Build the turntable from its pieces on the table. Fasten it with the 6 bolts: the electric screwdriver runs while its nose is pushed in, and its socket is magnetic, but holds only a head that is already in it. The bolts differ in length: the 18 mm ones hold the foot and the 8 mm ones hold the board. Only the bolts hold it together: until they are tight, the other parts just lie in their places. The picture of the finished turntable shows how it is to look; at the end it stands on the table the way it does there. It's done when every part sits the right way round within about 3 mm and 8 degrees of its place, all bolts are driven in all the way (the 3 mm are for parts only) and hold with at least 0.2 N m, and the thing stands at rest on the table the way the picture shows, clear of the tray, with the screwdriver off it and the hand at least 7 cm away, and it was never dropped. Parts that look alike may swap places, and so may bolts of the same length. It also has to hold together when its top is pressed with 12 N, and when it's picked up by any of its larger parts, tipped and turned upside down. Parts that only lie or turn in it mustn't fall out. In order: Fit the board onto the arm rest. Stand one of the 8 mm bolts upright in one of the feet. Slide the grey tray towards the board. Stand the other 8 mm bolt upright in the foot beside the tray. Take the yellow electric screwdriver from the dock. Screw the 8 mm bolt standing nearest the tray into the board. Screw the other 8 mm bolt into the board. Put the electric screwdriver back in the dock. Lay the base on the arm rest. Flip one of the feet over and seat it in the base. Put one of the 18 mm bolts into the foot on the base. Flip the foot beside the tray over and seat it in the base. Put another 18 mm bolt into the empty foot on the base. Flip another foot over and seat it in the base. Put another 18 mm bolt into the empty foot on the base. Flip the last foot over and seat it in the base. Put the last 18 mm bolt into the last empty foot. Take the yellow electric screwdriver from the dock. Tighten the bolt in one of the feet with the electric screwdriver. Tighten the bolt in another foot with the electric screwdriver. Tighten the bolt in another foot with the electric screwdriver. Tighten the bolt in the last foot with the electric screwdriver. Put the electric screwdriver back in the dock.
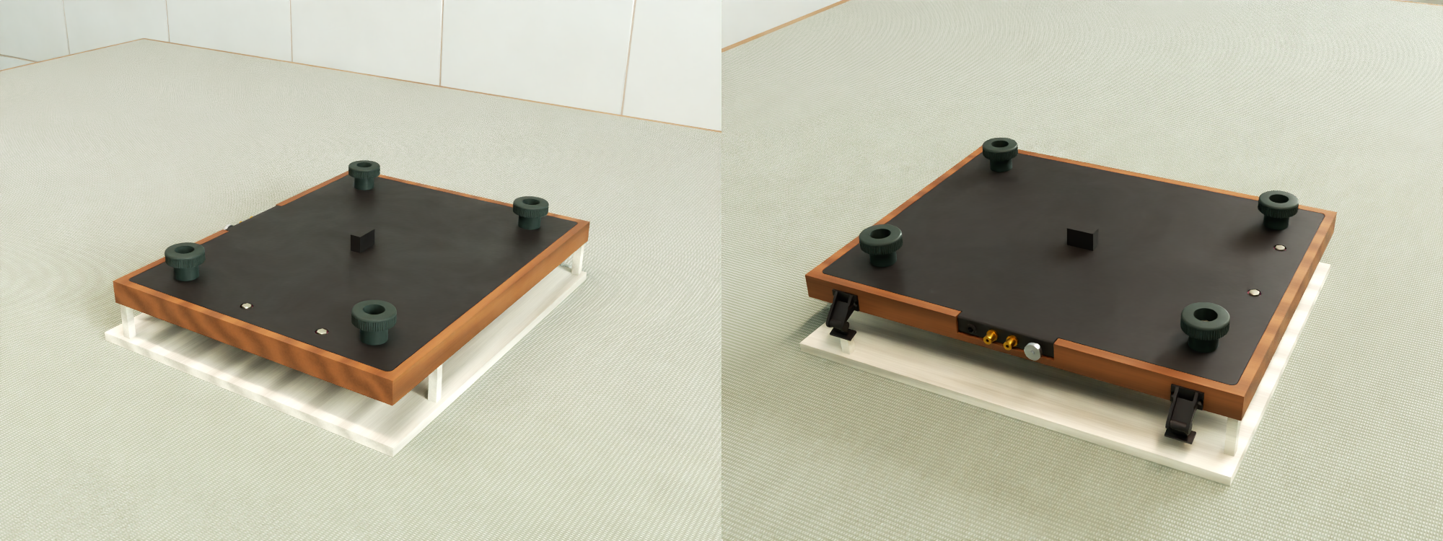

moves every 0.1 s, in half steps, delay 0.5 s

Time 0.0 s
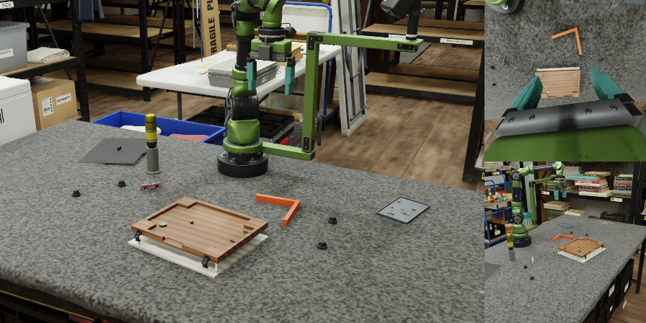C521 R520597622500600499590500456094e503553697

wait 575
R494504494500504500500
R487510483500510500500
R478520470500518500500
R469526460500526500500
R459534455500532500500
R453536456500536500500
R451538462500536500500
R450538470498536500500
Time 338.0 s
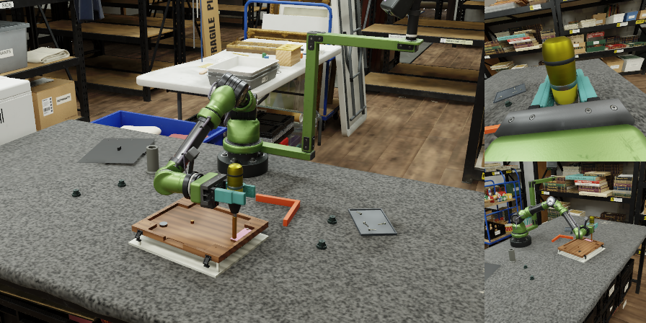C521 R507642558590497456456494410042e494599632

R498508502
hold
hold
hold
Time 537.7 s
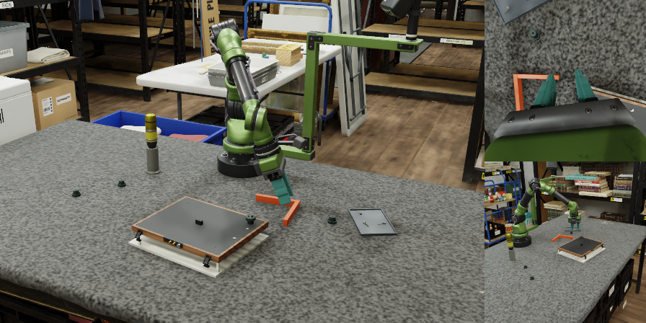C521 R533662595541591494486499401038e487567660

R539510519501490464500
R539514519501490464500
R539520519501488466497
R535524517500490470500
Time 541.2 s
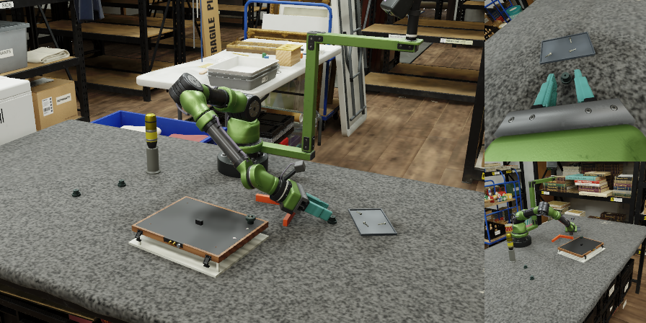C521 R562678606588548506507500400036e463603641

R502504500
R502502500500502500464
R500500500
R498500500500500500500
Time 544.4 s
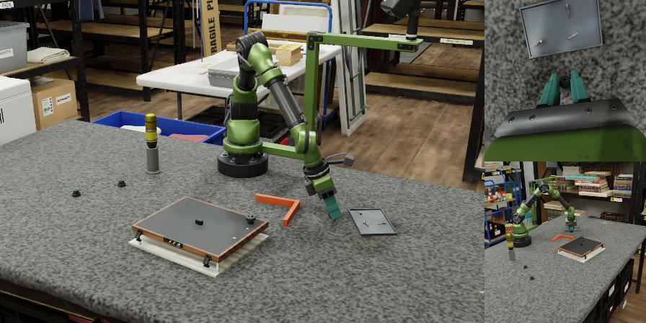C521 R566679606534594502507500400024e512572652

R500504500497500538500e539524493
R500504500497500538500e535530489
R500504500497500538500e535534487
R500506500497500536500e535536487
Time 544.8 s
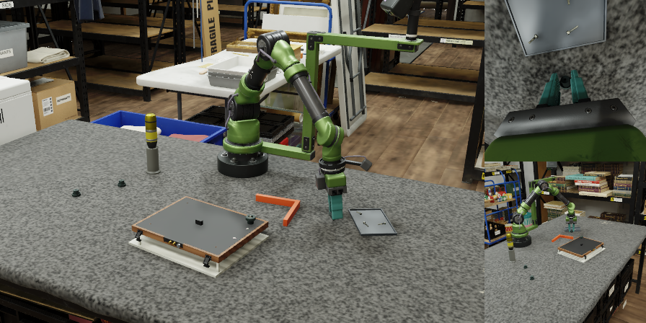C521 R566679606506600500507499400024e526573655

R498508498498500532500e533538486
R498508500498500526500
R500506502499498518500e519524493
R500504500499498510500
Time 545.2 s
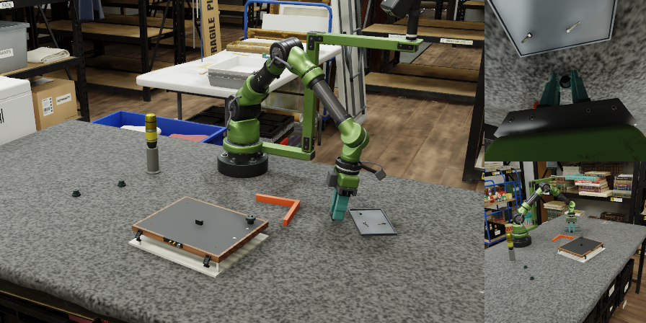C521 R566680606478598498507500400024e534579653

R500502500500500506500e501510492
R500500500500500504500
Re497506492
R500502500500500502516
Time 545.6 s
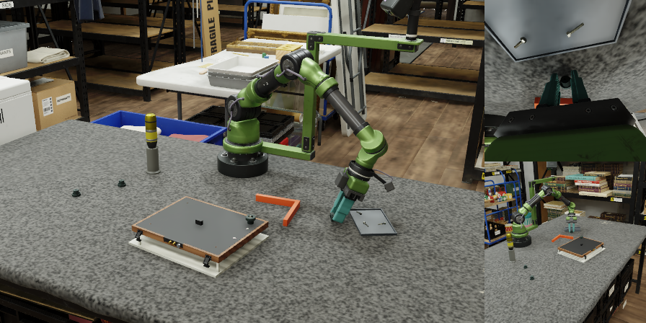C521 R566681606460591497507499400024e540586651

R500502500
hold
hold
hold
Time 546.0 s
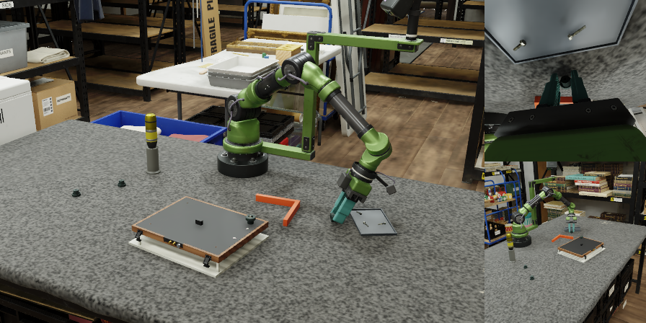C521 R566682606457590496507499400024e540588650

hold
hold
hold
hold
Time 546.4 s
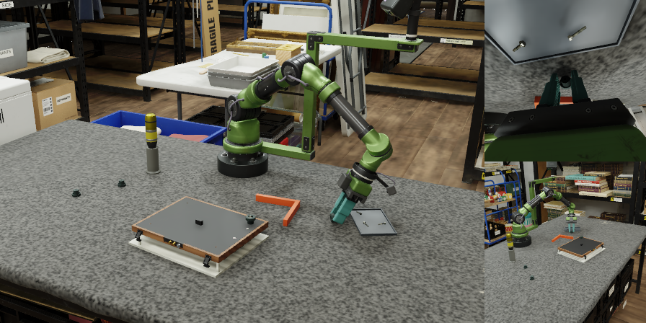C521 R566682606456590496507499400035e540588649

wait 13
R500500500500500498500
R500498500501502488500e471488490
R498496502502506478500
R498496502502506470500
R500496502503506464503
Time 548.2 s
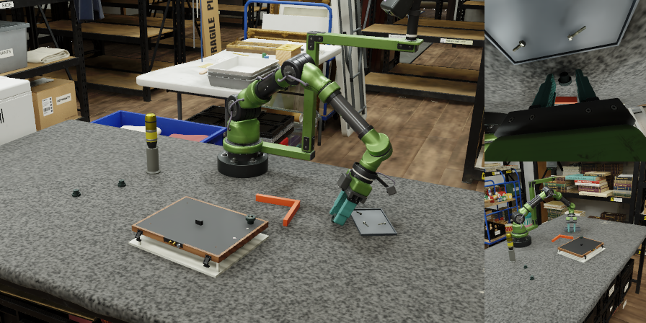C521 R566682606456590496507499400040e540588649

R498496500501504462500
R500498500501502462500
R502498502501500462494
R500498500501500462500
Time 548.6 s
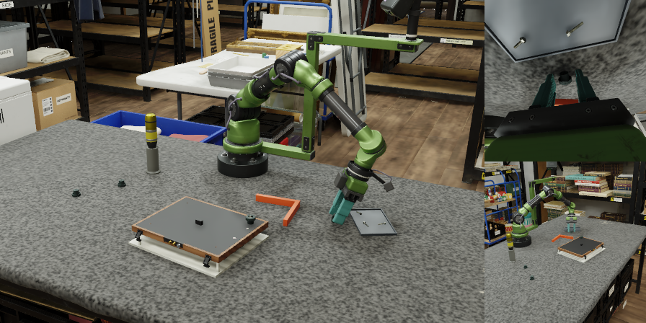C521 R565681606469595498504499400040e532584648

R500500500503500462500
R502500500503500464505
R502500500501500464500
R502500500501500462500
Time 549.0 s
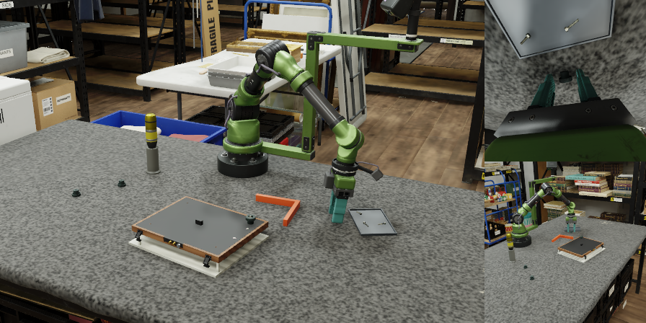C521 R565681606497600499502499400043e518578647

R500500500501500462500
R500498500501500462500e413534481
R502498500503500462500
R502498500501500464500
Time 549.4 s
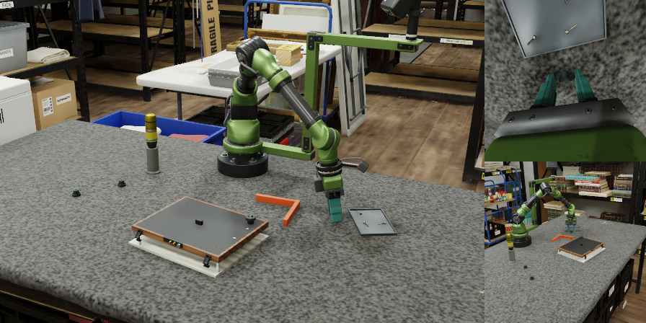C521 R566681606524597500502499400038e505577646

R502500500501500466500
R500504500502500472500
R500506500502500480500
R500504500499500486500
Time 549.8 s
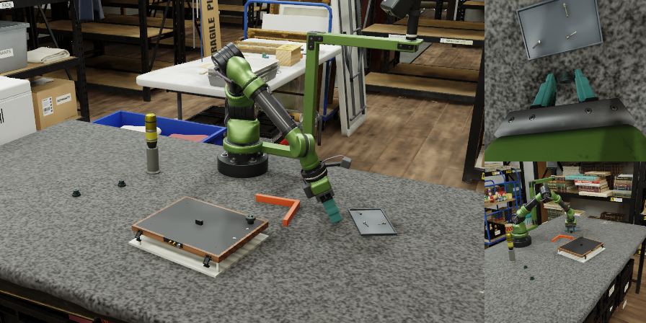C521 R566681606550587501502500400038e487584642

R500504500501500490500
hold
R500502500500500498500
R500502502500500498462
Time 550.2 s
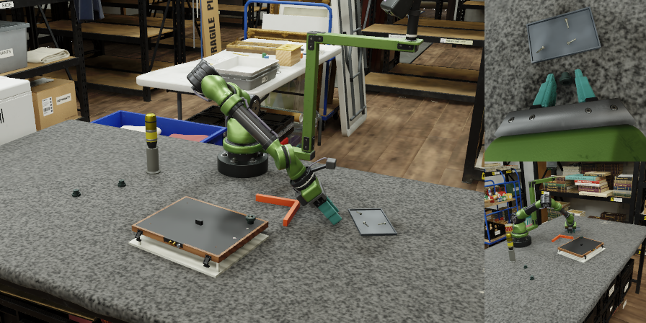C521 R566681606567575501502500400038e473594640

hold
hold
hold
hold
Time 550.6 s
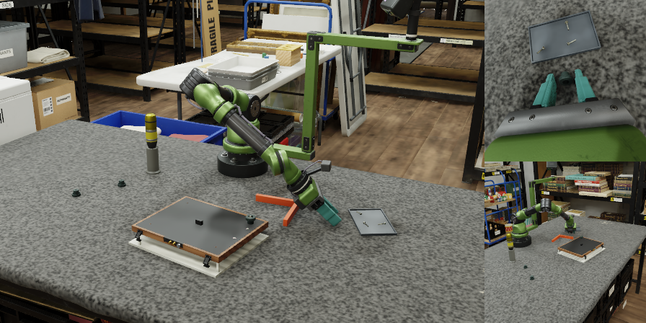C521 R566682606570571501502500400038e470598640

hold
hold
hold
hold
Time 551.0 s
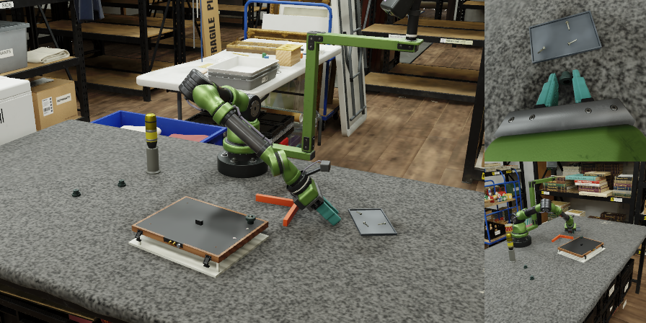C521 R566682607571571501502500400025e469598640

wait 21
R500498500
R500484500
R496468500500498502500
R480454500499492508500
R460448499499488514500
R440450499498482520500e493454536
R426458500496476524500
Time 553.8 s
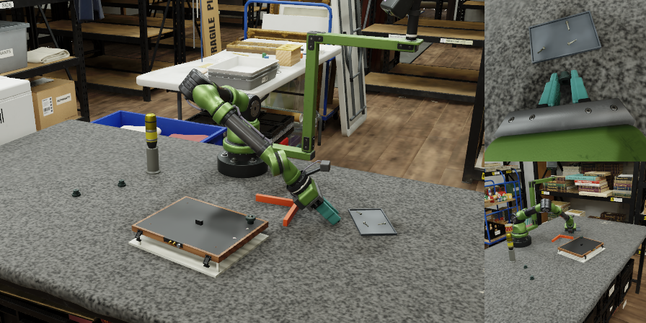C521 R566682607570571501502500400024e469598640

R422466500496474526500
R424472500496474526500
R422478500494476526500
R420484500492476525500e504472526
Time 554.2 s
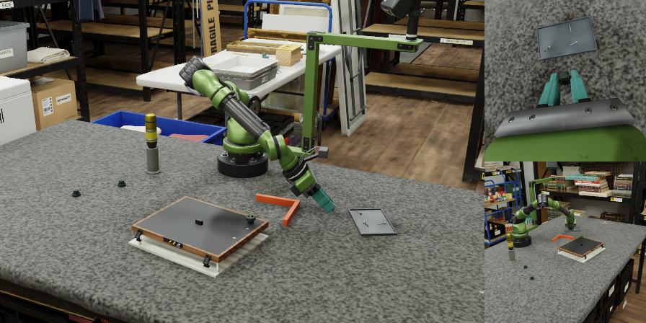C521 R558670607563577506510499401024e469588646

R420490500492474525500
R420492500490474525500
R420494500488474525500
R420496502488476525500e502478528
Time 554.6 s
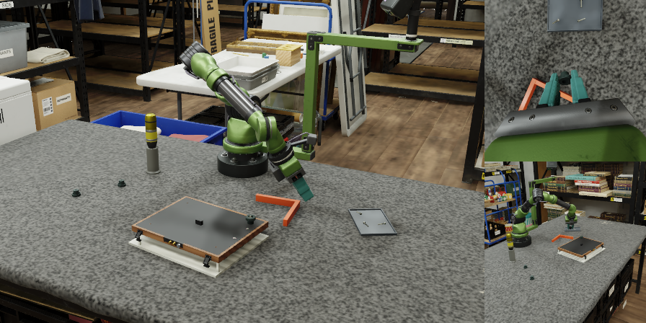C521 R541664607546588513528499404024e469580653

R420498502488476525500
R420500502486476523500
R420500502484474521500
R419500504484474521500
